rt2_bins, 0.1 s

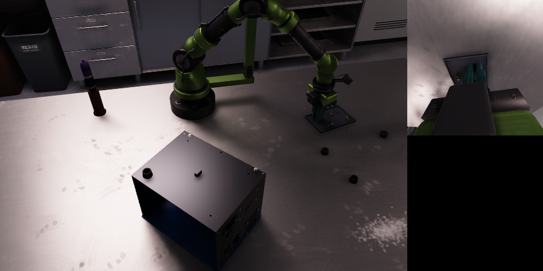R 159 428 778, -2 7 -100, -95 -32 0, 8. Camera 1039 -63 1587, -72 7 -69, 13 99 -4

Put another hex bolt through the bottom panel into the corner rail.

0 128 127 132 127 127 128 254
